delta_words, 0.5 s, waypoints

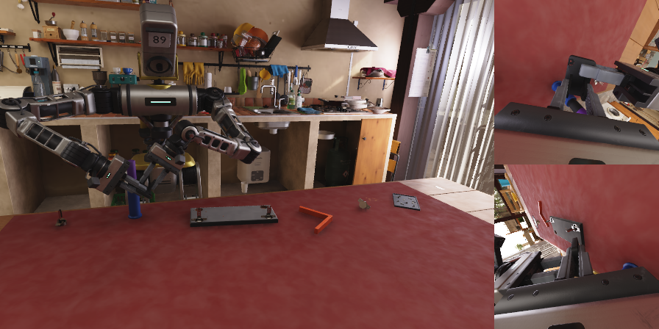R -324 366 898, 76 60 24, -58 80 -18, 9. L -310 352 935, -58 79 -19, -76 -61 -24, 31. Base. Camera 1274, 1 29 96, 100 -3 0

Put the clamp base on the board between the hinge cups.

R right 0 open 18 L right 0 tipaway 0 close 10
